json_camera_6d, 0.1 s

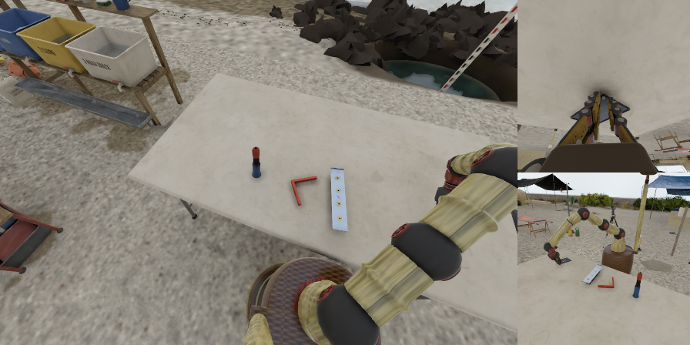R 782 225 841, 9 91 41, 99 -13 8, 13. Base. Camera 863, 0 -53 -85
{"arm": {"position": [0.782, 0.225, 0.841], "rotation": [-0.125, -0.401, 0.907, 0.988, -0.131, 0.079], "gripper": 0.013}, "base": [0.000, 0.000, 0.000]}

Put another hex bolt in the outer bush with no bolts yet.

{"arm": {"position": [0.782, 0.227, 0.842], "rotation": [-0.124, -0.403, 0.907, 0.988, -0.133, 0.076], "gripper": 0.000}, "base": [0.000, 0.000, 0.000]}
